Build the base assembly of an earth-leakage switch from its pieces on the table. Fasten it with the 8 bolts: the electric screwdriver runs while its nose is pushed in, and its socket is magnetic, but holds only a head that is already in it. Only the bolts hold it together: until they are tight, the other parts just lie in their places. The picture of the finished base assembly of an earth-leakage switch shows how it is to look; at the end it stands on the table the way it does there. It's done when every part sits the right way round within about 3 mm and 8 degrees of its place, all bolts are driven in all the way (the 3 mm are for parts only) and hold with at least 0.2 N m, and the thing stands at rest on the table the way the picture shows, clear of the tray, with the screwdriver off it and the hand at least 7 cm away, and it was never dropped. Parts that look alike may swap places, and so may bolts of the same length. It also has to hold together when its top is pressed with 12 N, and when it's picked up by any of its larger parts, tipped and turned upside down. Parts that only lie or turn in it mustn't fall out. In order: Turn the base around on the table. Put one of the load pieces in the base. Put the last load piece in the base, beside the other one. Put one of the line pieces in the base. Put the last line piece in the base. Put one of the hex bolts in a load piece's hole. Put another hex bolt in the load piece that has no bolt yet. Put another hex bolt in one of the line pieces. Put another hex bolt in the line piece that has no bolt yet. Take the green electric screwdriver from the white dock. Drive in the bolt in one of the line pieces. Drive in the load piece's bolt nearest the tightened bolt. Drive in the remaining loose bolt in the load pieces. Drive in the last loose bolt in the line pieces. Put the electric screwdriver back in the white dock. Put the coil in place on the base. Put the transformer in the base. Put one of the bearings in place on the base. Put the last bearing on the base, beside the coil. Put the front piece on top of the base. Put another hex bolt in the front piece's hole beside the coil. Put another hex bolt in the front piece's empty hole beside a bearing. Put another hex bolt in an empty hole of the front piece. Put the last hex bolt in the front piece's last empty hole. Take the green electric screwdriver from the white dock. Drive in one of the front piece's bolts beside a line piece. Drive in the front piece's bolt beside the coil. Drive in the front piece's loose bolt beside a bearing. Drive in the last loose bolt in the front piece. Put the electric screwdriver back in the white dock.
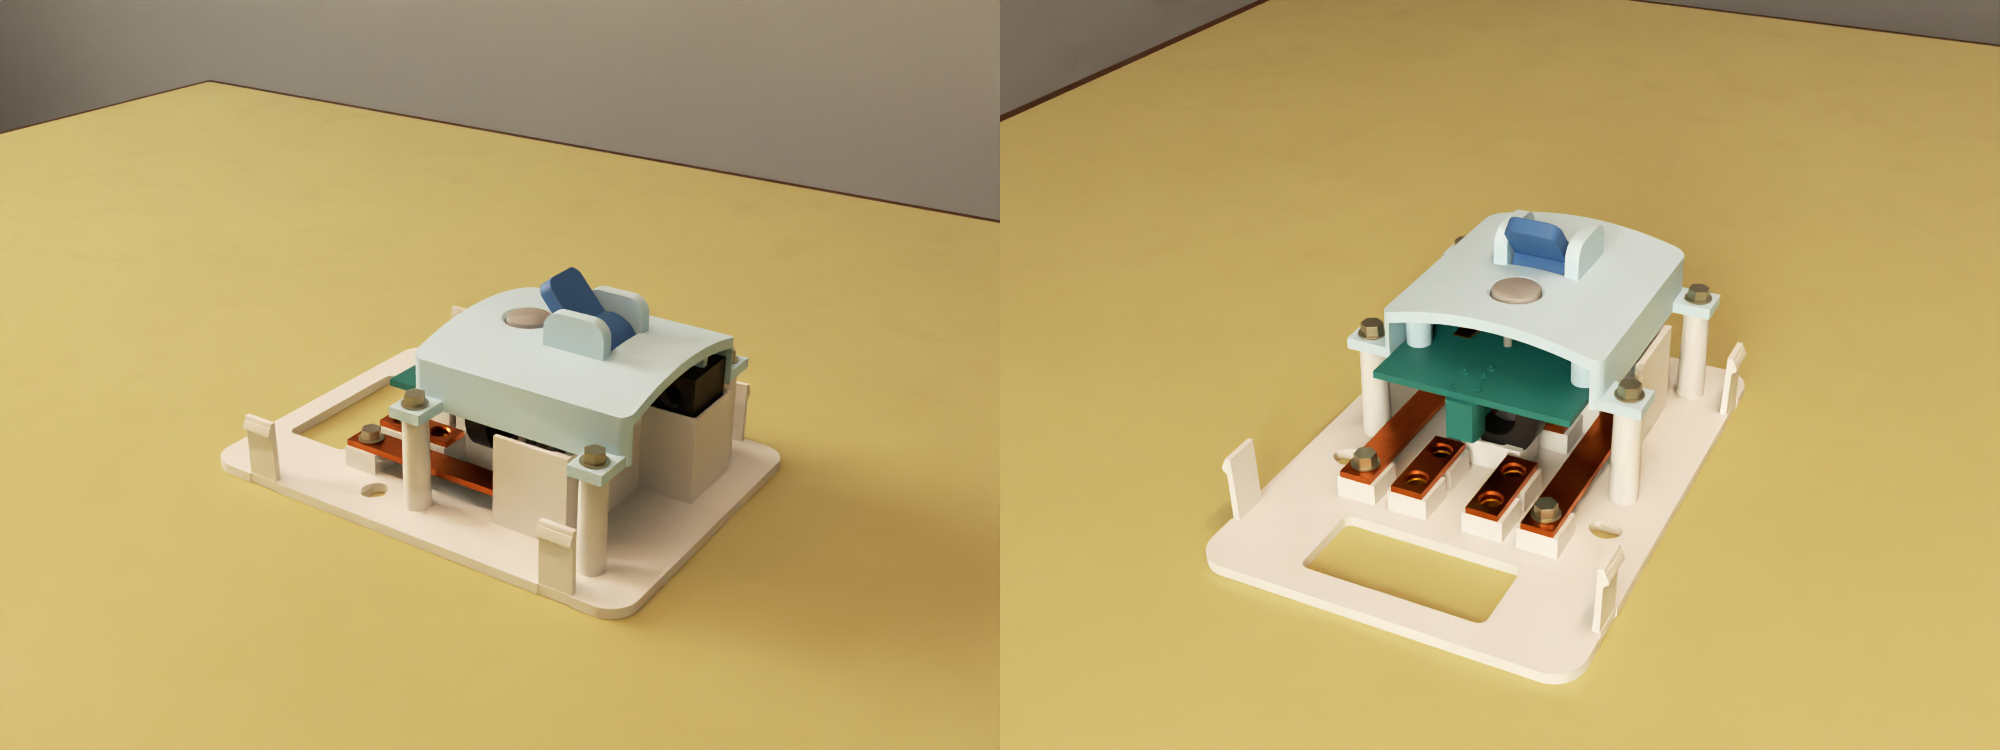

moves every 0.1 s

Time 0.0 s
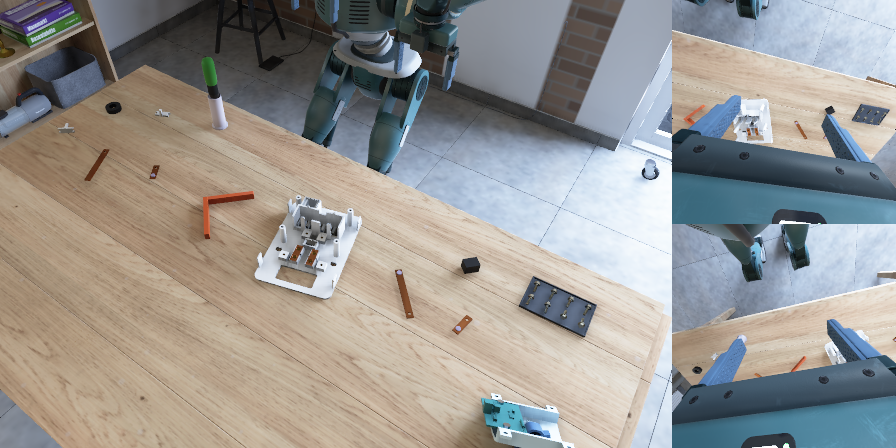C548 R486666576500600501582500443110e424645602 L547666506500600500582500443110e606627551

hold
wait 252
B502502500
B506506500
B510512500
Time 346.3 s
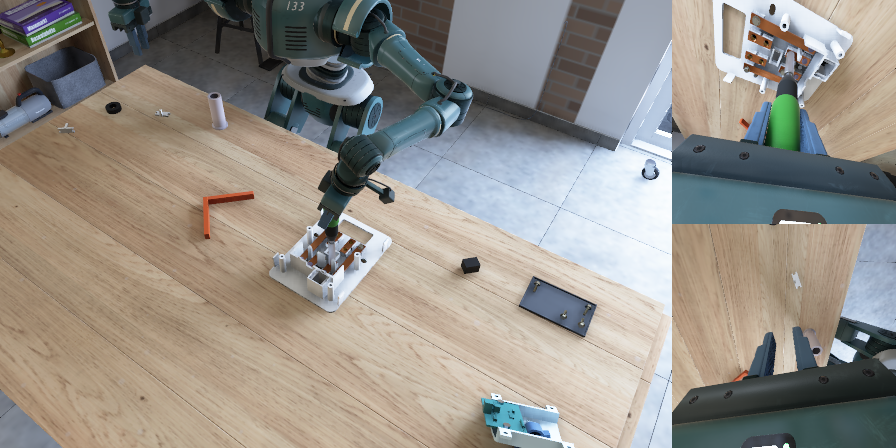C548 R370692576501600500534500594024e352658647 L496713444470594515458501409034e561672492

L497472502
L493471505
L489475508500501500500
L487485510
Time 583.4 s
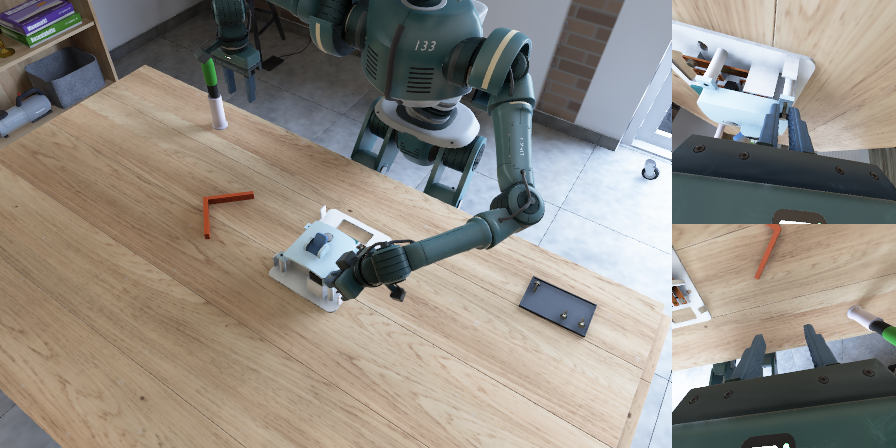C548 R443693526500600500418500557053e428647599 L499736421449576539441502419013e592696436

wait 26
L499501500
hold
L499502500
L500503500
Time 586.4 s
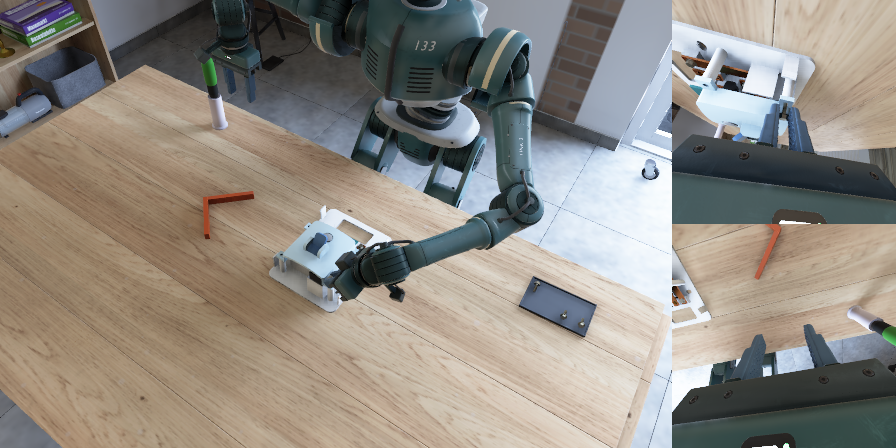C548 R443693526500600500418500557053e428647599 L498737421449576539441502419013e592696436

L500504501
L500503501
hold
hold
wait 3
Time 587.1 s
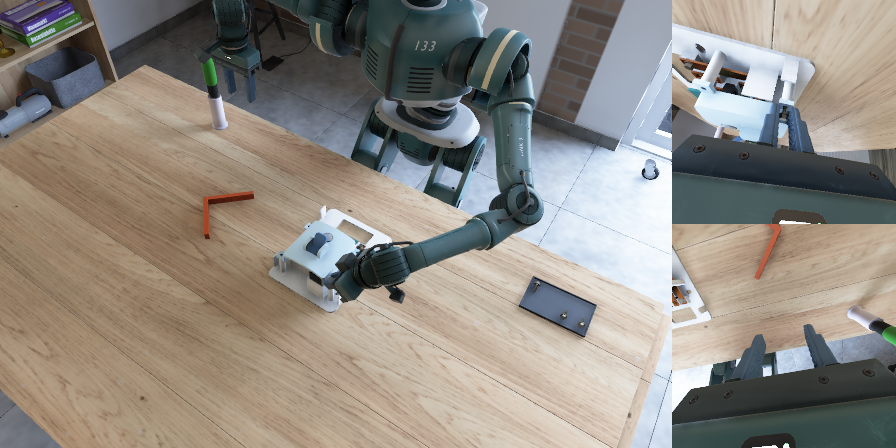C548 R443693526500600500418500557053e428647599 L498738421449576539441502419013e592696437

L500500500500501500515
L500500500500501499506
hold
L500500500
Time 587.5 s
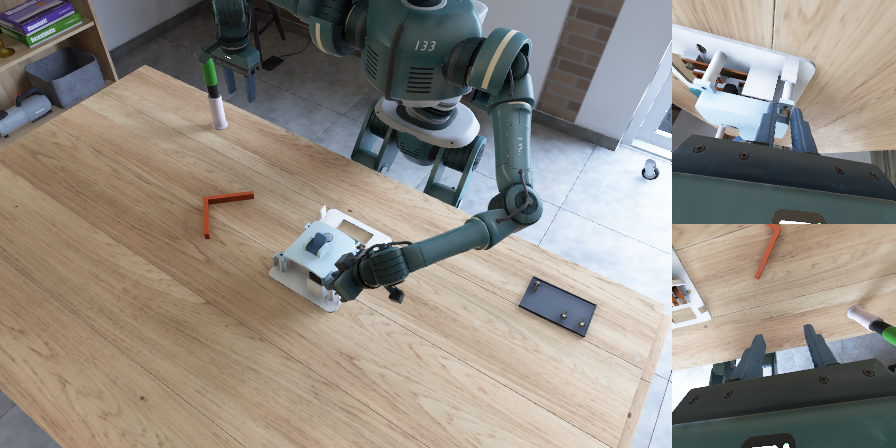C548 R443693526500600500418500557053e428647599 L498738421450577540441503420019e591696436

hold
L500499500
L501497499
L503493497
L505488496
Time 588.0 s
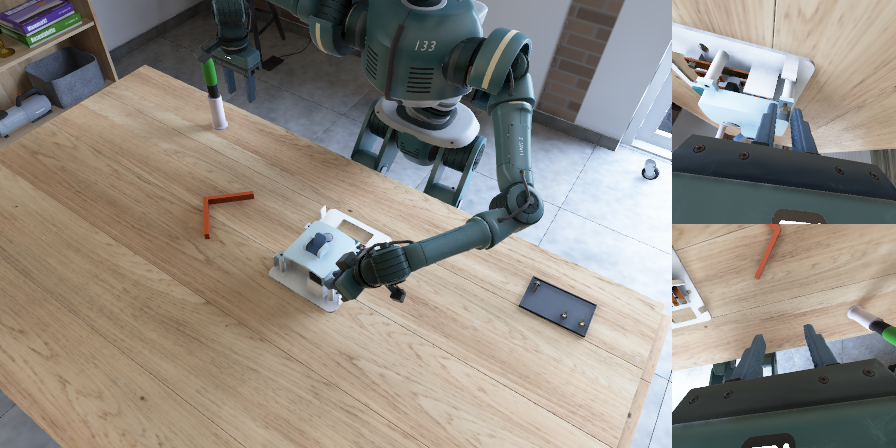C548 R443693526500600500418500557053e428647599 L499736420450577540441503420019e592696436

L507483494
L508481493
L507483494
L505489496
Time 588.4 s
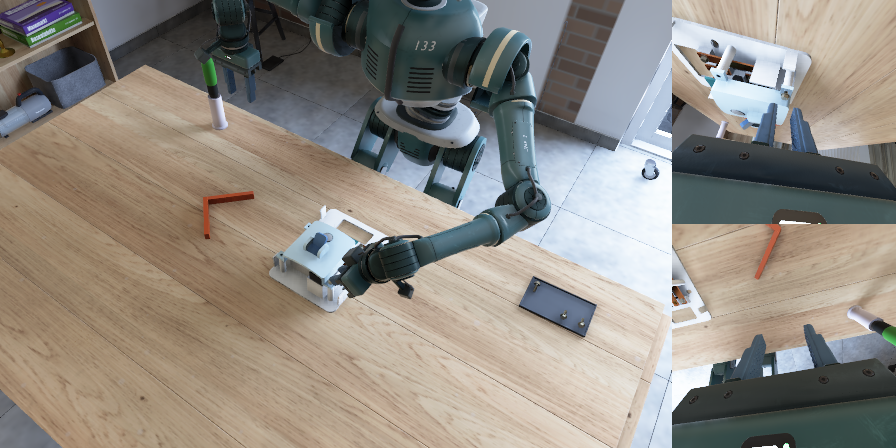C548 R443693526500600500418500557053e428647599 L502729418450577540441503419019e594692435

L502495498
hold
hold
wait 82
L501500500500500501503
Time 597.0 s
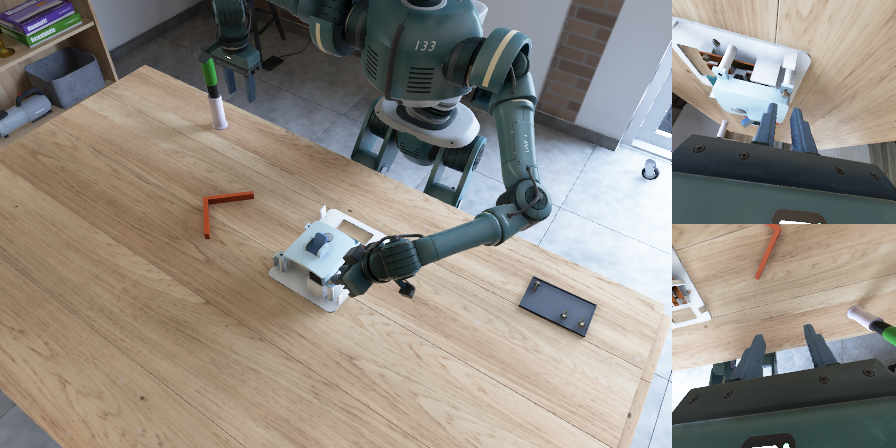C548 R443693526500600500418500557053e428647599 L502728417450577540441503420019e594692435

L504501501498500501500
L508502501496502501495
L517503502493504503500
L526504503489506505500
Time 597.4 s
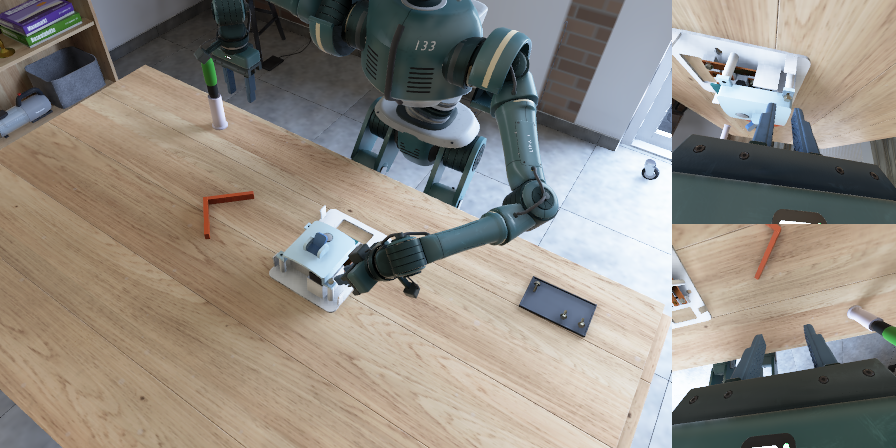C548 R443693526500600500418500557053e428647599 L506729418449578537438497421022e599692435

L535505505485509506505
L542506506481511506500
L546507506479512506500
L548507507479513506500
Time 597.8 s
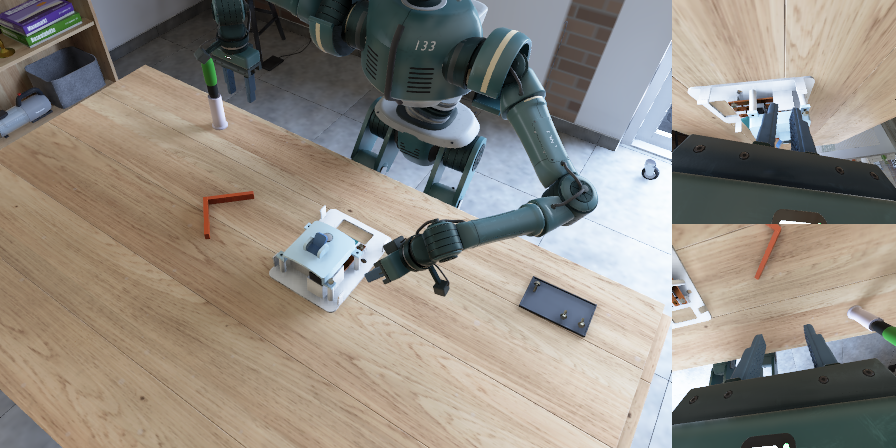C548 R443693526500600500418500557053e428647599 L523731420446581523429471435017e621691440

L548507507479513505500
L548507506478513504500
L548508506478513503500
L548507507477513502500
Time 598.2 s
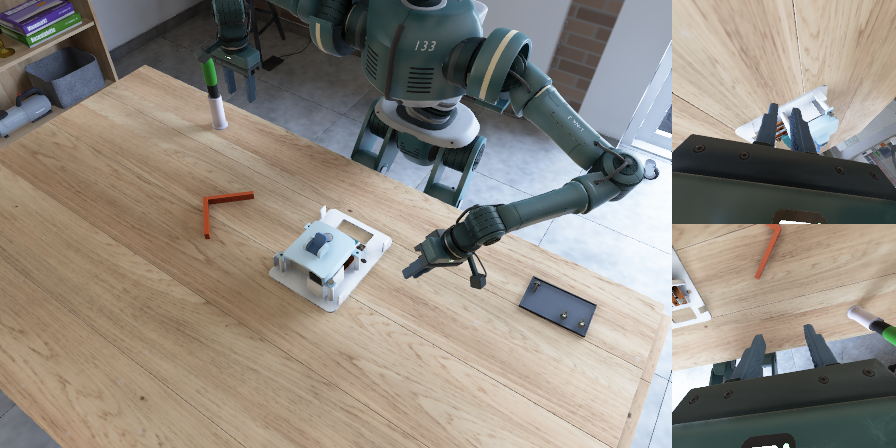C548 R443693526500600500418500557053e428647599 L544734423444583506422450463017e643682450

L548507507477513501500
L548507507478513500500
L548507506478513499500
L548506506478513498500
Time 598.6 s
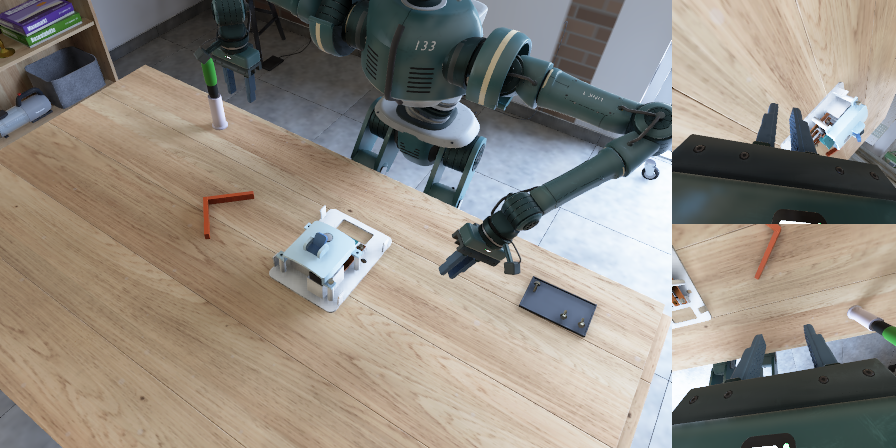C548 R443693526500600500418500557053e428647599 L564737426443582489418443497017e657661462

L548506506477513497500
L548507506477512496500
L549507507477512495500
L548506507478512494500
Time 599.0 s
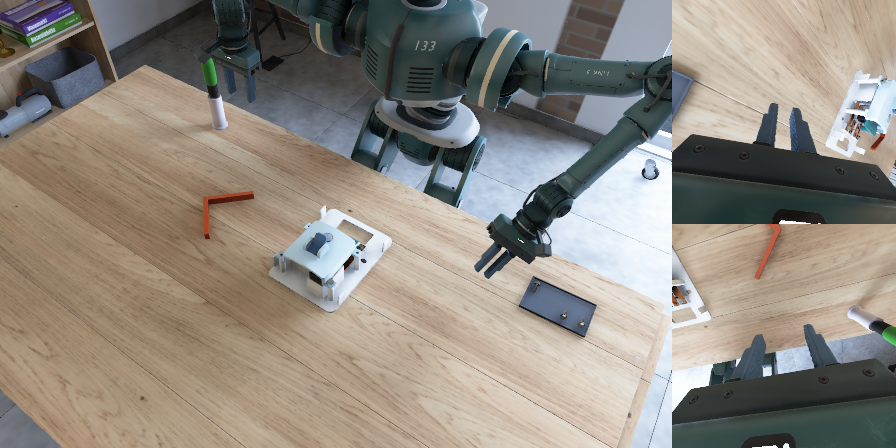C548 R443693526500600500418500557053e428647599 L585740430445579472417453530017e660644473

L548505507478512493500
L548506507478511492500
L548506508479511491500
L546506508480510491500
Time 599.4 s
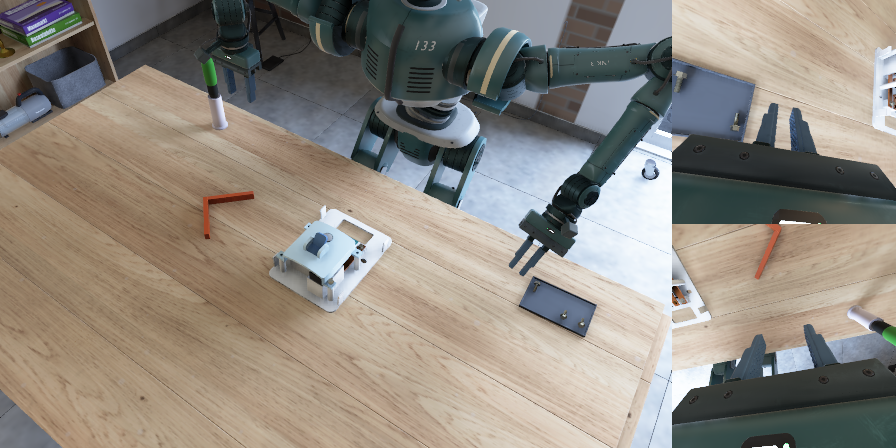C548 R443692526500600500418500557053e428647599 L605742433447573457421476556017e667645492

L541506507483508492500
L533505506486507493500
L523503504490505495500e502501515
L514502502494503497500
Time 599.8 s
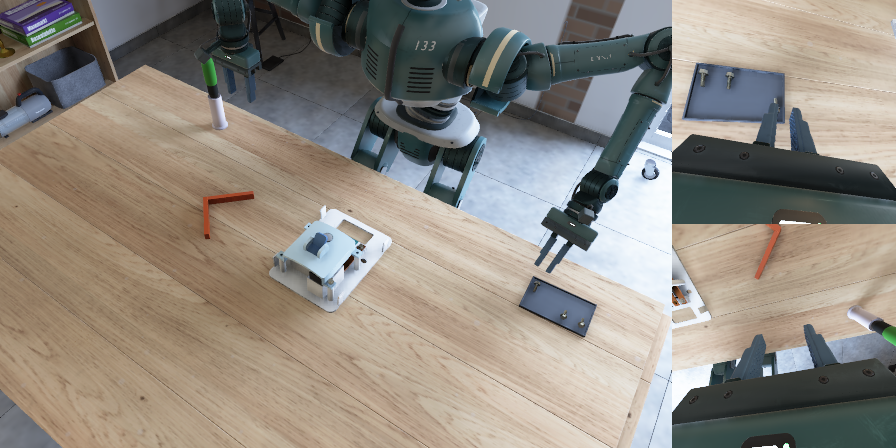C548 R443692526500600500418500557053e428647599 L619744435449568447426497567017e669646503

L507501500497501498500
hold
hold
hold
hold
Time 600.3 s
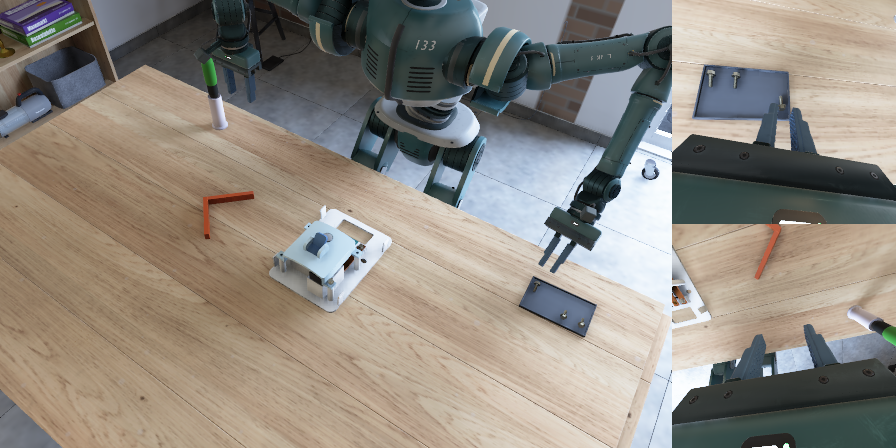C548 R443693526500600500418500557053e428647599 L621744435450567446426500568017e669647504

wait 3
L499502499
L496506496500501500500
L494510492500502500500
L493513490500502500500
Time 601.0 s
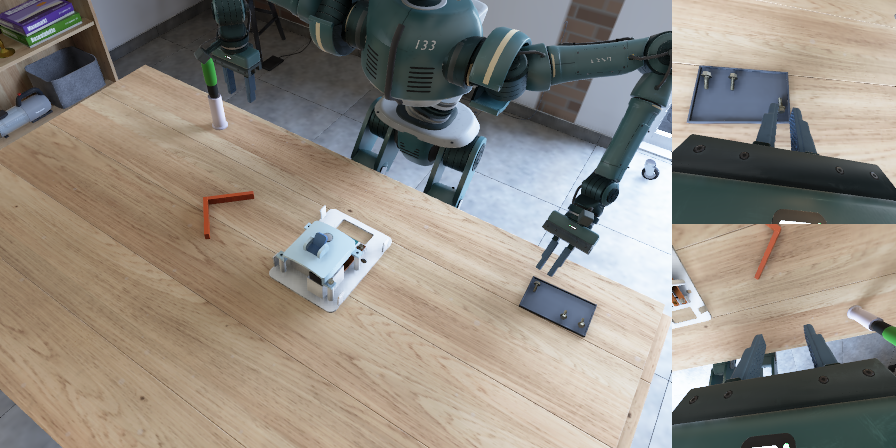C548 R443693526500600500418500557053e428647599 L619746434449567446428500569017e670649502

L492513490e500513485
L492511492
L495508495
L498504497
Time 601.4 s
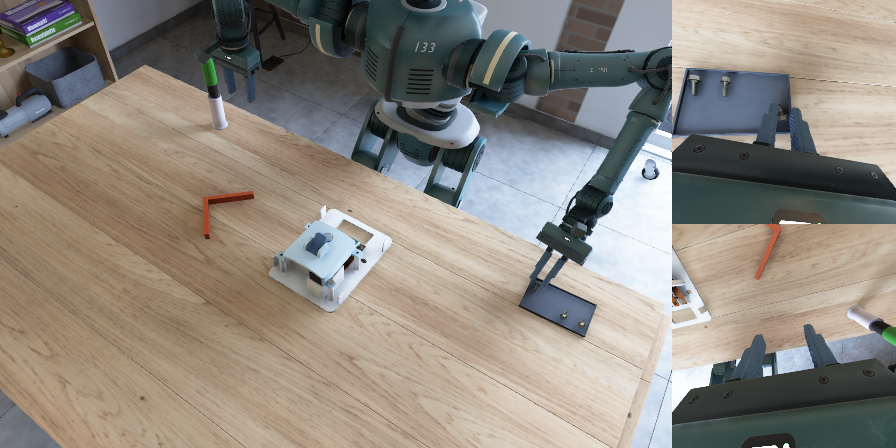C548 R443692526500600500418500557053e428648599 L616751430449567447428500570017e670655498

L500502498
L502501497
L503500496
L504500496
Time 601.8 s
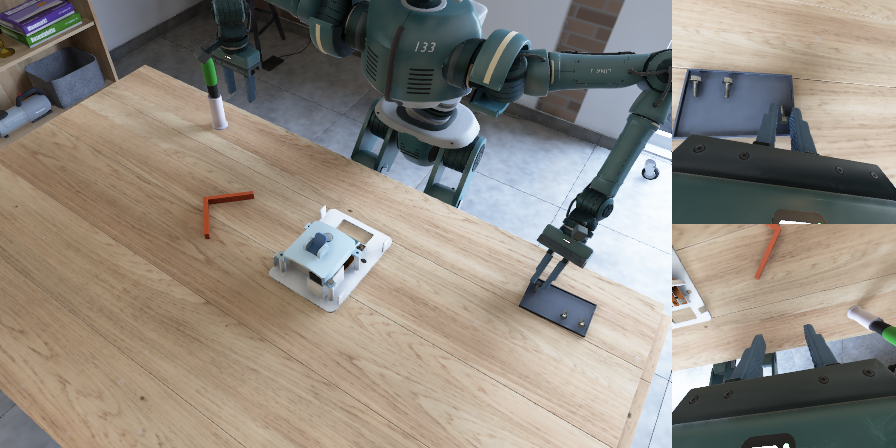C548 R443692526500600500418500557053e428647599 L617752429449567447428500570017e670655496

L504500496
L504500496
L503500497
L503500498
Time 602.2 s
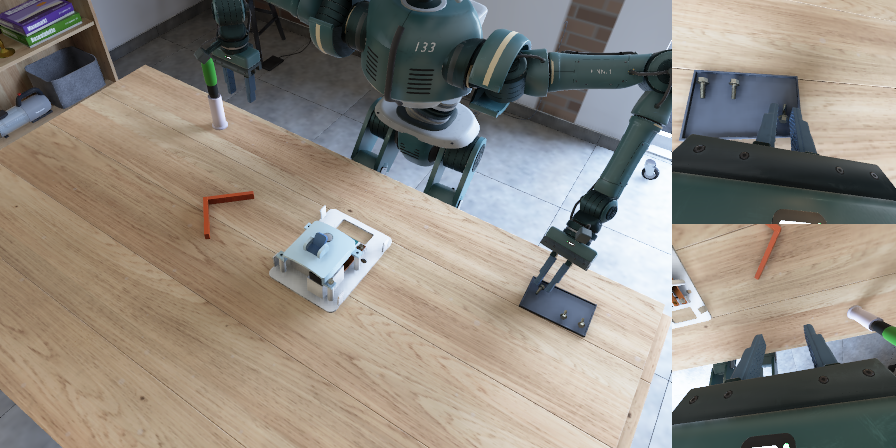C548 R443693526500600500418500557053e428647599 L619752428449567447428500569017e669654494

L502500498
hold
hold
hold
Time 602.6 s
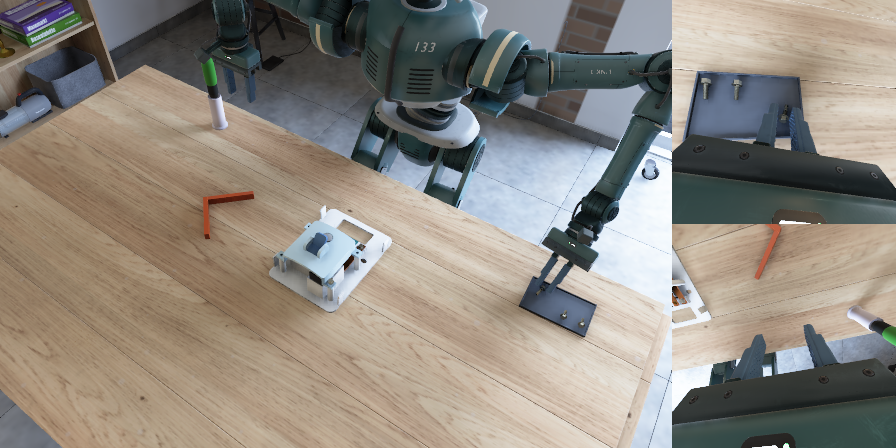C548 R443693526500600500418500557053e428647599 L619752427449567447428500570017e669653494

hold
hold
hold
hold
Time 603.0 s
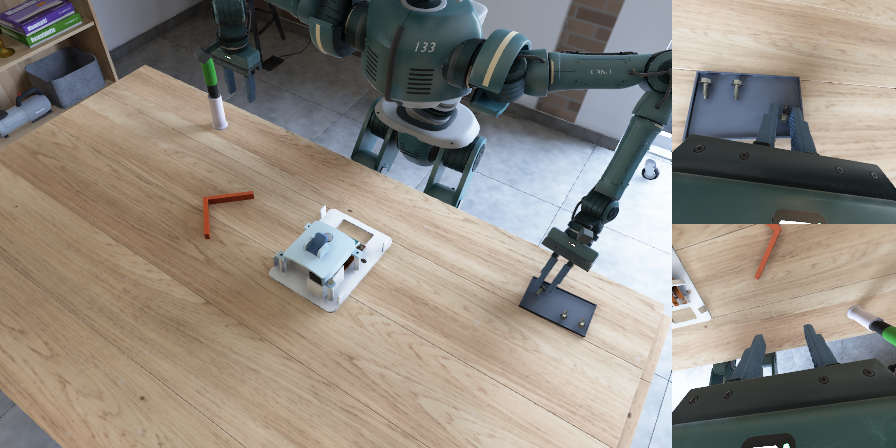C548 R443693526500600500418500557053e428647599 L619752427449567447428500569017e669653494

L500500500500501500500
L500499500500503500500
L500500500500507500500
L499500500500512500500
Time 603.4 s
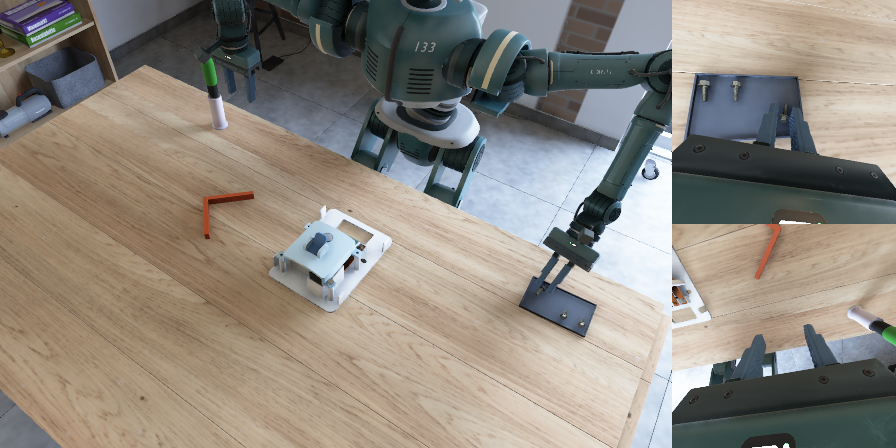C548 R443693526500600500418500557053e428647599 L619752427446567449432500573017e668651490

L499500501500516500500
L499500501500517500500
L499501501500516500500
L499503501501512500500e493499481
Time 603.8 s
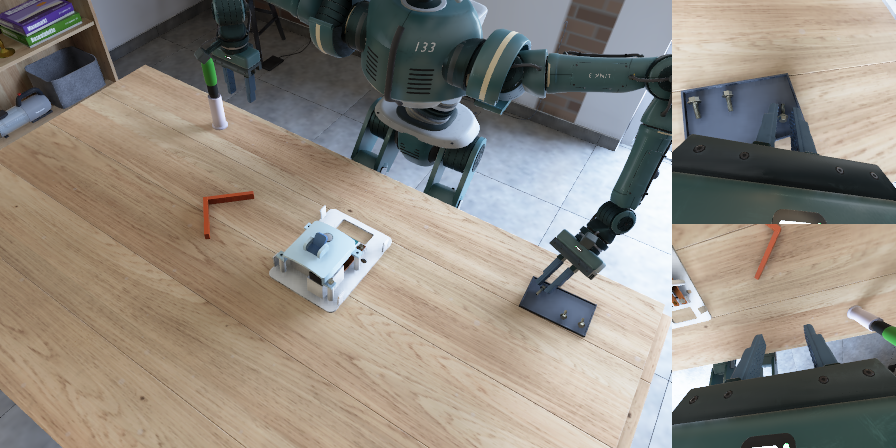C548 R443693526500600500418500557053e428647599 L619752428436567463450500587017e664648480

L499505501501507500500
L499505501500503500500
Le498502495
L501501500
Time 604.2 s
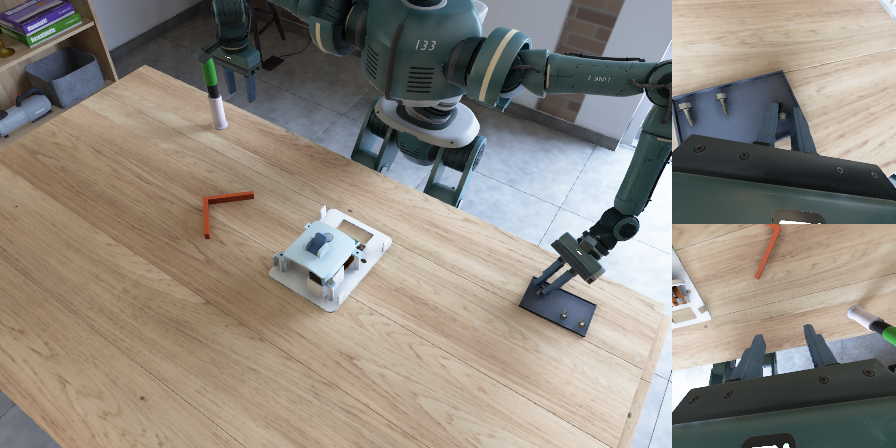C548 R443693526500600500418500557053e428647599 L618753428433567468456500590017e663648476

hold
hold
L501501499500500500483
hold
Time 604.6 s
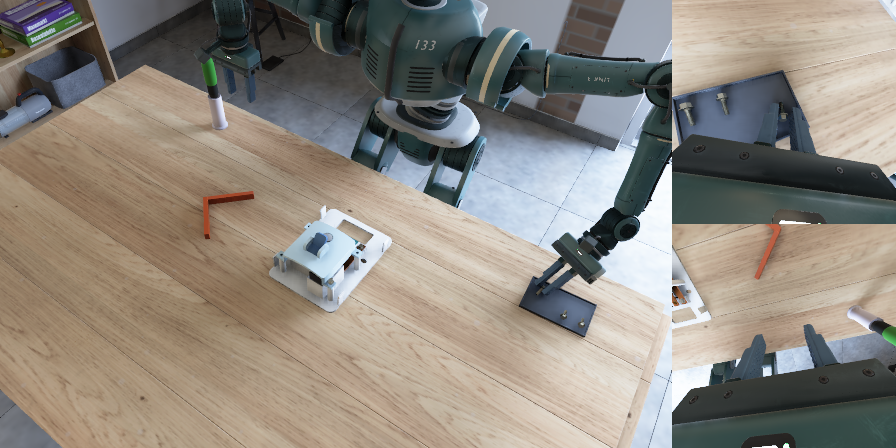C548 R443693526500600500418500557053e428647599 L619753428433567468457500590014e663648476

L500501500
hold
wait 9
L500500500
L500498501
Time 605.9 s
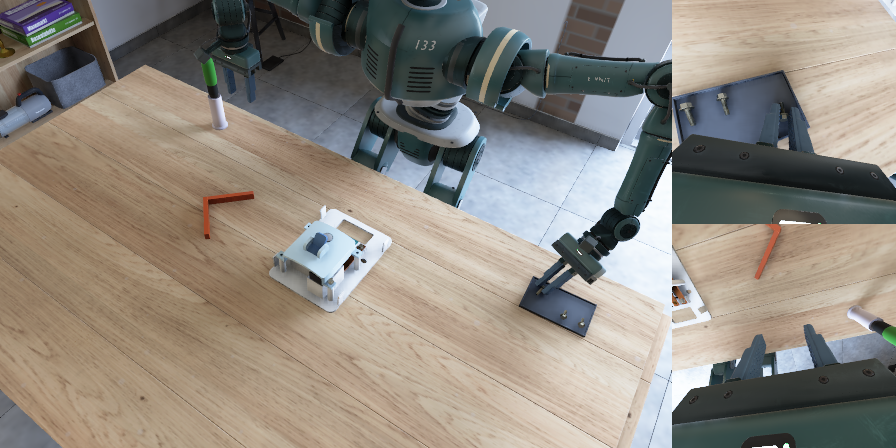C548 R443693526500600500418500557053e428647599 L619753428433567468457500590013e663648476

L500492500e497491499
L500485500
L500482500e494481500
L500480500
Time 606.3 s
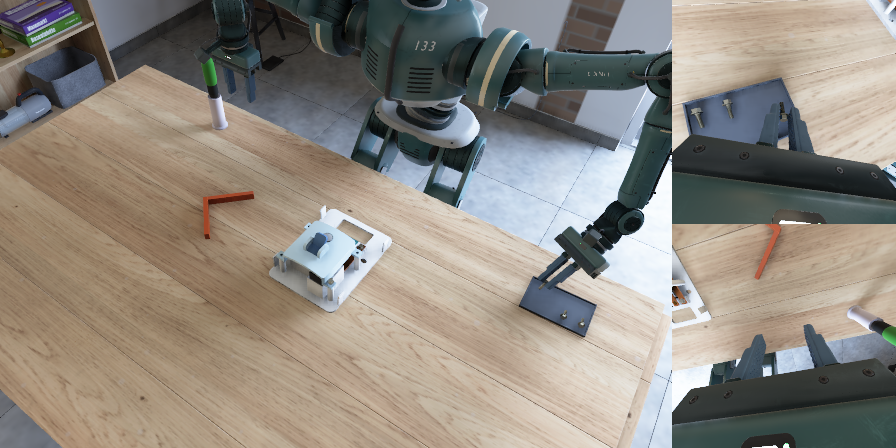C548 R443693526500600500418500557053e428647599 L619747428434568468456500590013e661643476

L500483500
L500487499
L500493500e497492499
hold
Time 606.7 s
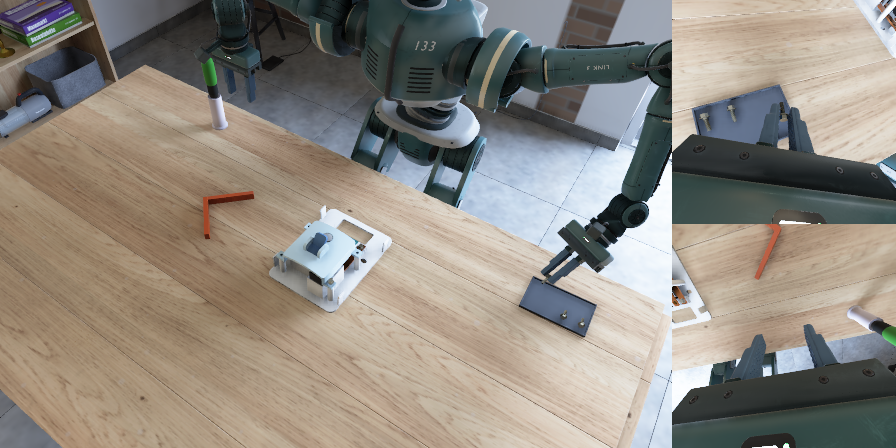C548 R443692526500600500418500557053e428647599 L619742428433567468456500590013e660637477

hold
hold
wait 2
B500499500
B500496500
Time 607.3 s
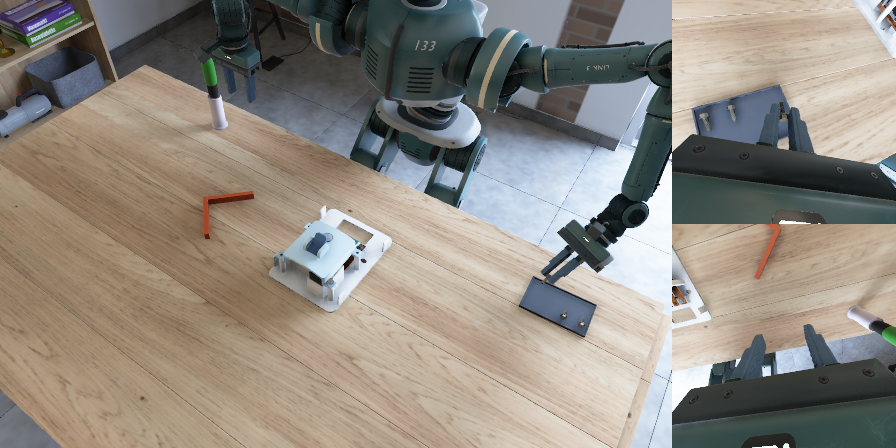C548 R443692526500600500418500557053e428647599 L619742428433567468456500590013e659637476

B500492500
L499499500 B500488500
B500485500
B500482500
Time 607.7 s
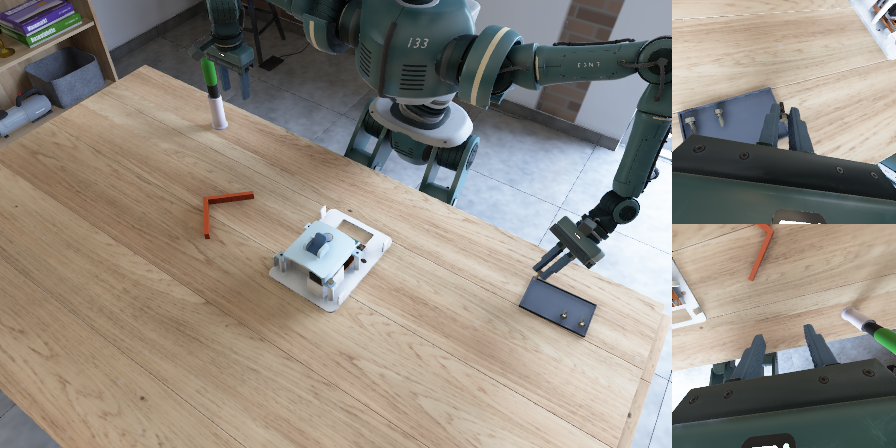C548 R438692529500600500418500557053e425647602 L614742431433567468456500590013e656637479

B500478500
B500475500
R500500500500500499500 B500472500
R500500500 B500470500
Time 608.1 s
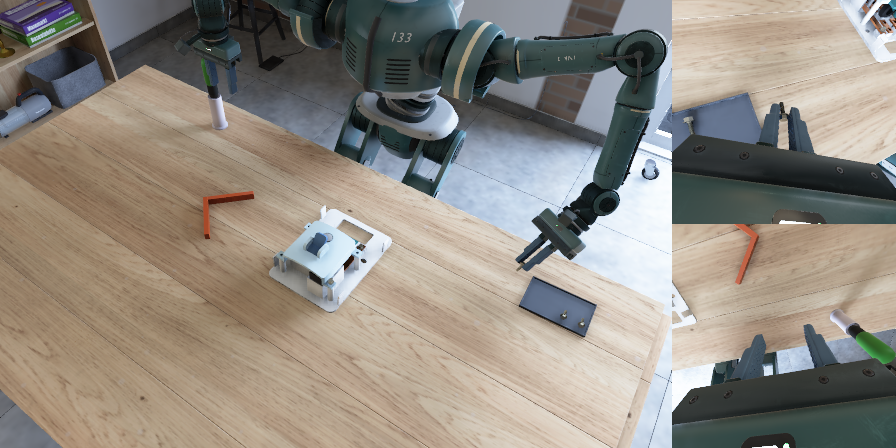C548 R429692535501600500418501557053e416647607 L605742437433567468456500590013e647637485

B500467500
B500465500
B500464501
B500463501
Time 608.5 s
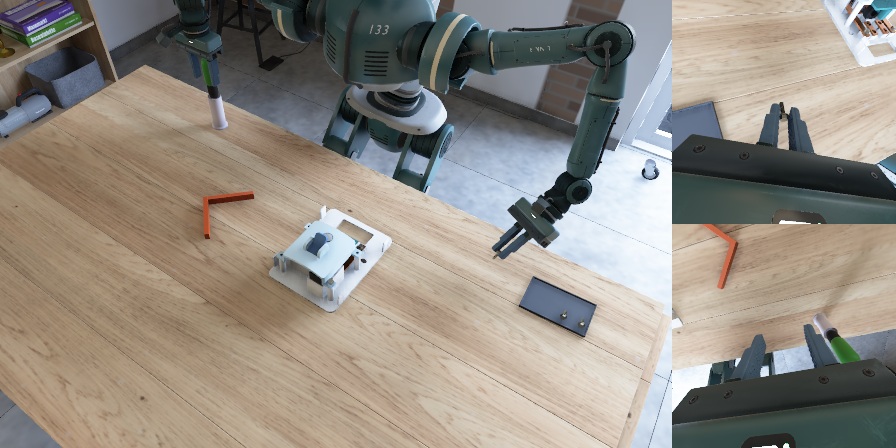C548 R417692544501600500418501557053e404647616 L593742446433567468456500590013e635637493

B500461500
B500460500
B500460500
B500460500
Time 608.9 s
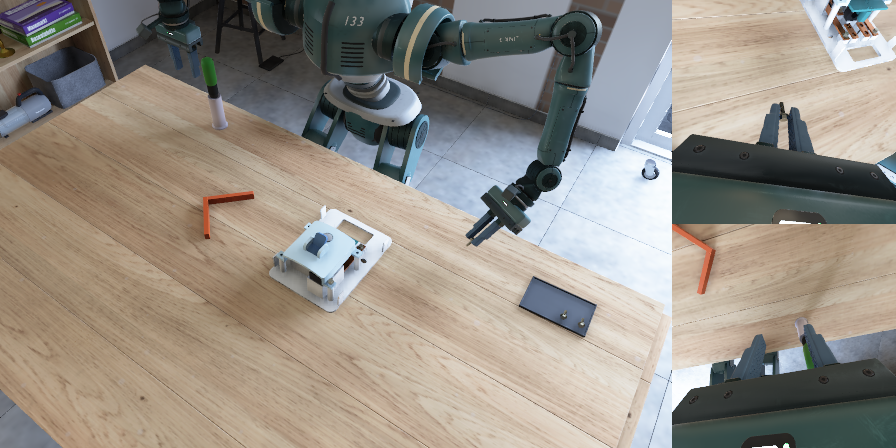C548 R403692553501600500418501557053e390647625 L579742455433567468456500590013e621637503

B500461500
B500461500
B500462500
B500464500
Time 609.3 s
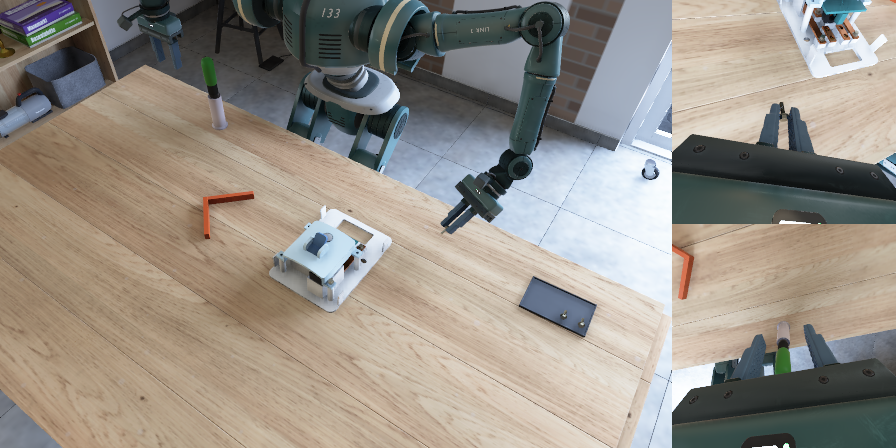C548 R389693563501600500418501557053e376647634 L565742464433567468456500590013e608637512

B500466500
B500467500
B500469500
B500472501
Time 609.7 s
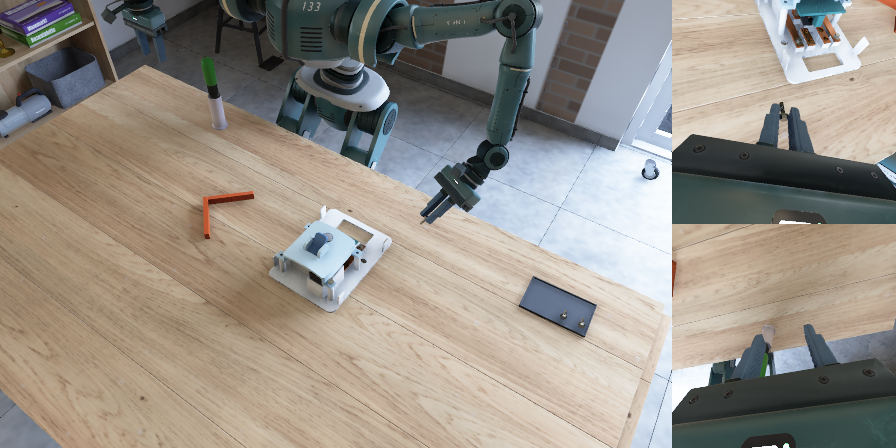C548 R378693570501600500418501557053e365647642 L554742472434567468456500590013e596637520

B500476501
B500479500
B500482500
B501485500
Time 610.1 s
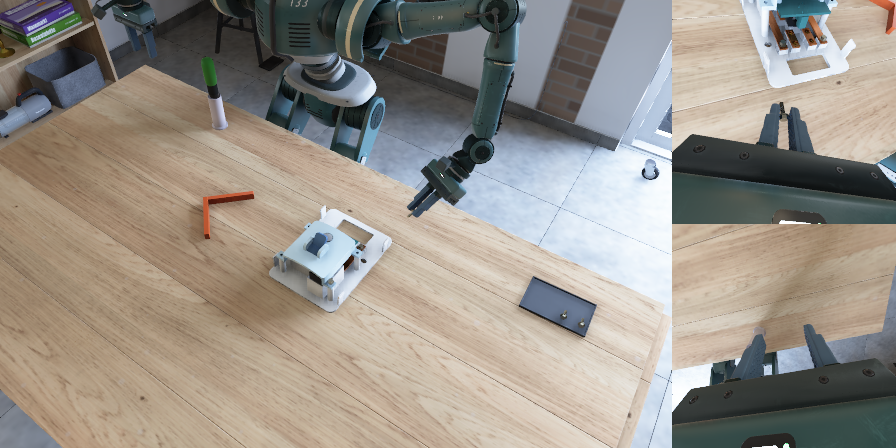C548 R371693575501600500418501557053e357647647 L547742477434567468456500590013e589637525

B501489500
B500492500
hold
hold
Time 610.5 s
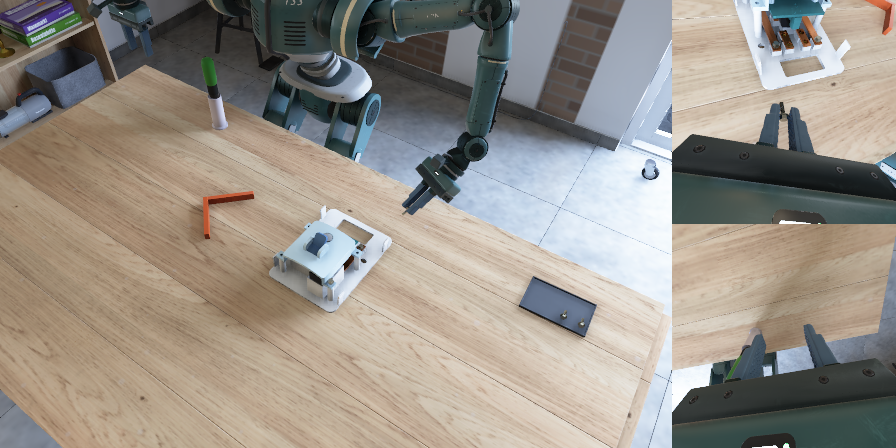C548 R369693577501600500418501557053e354647649 L545742479434567468456500590013e585637527

hold
hold
hold
hold
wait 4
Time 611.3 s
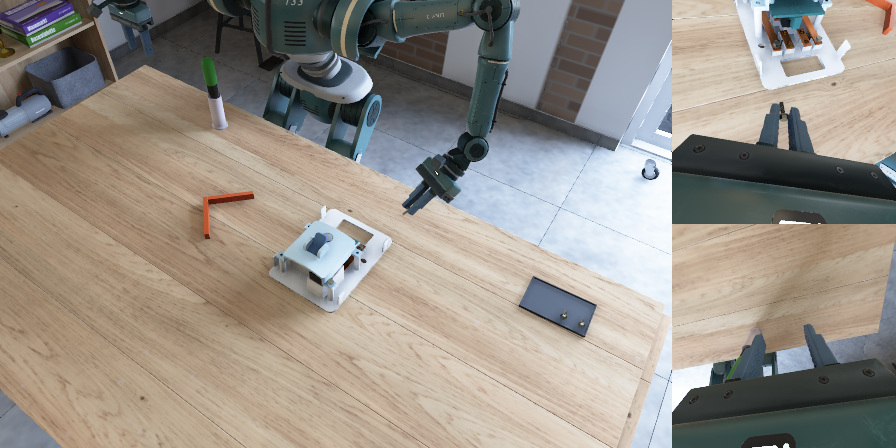C548 R369692576501600500418501557053e354647649 L545742479434567468456500590013e586637527

hold
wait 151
L498498499499500499500
L494495497498500498500
L489490495496501496500
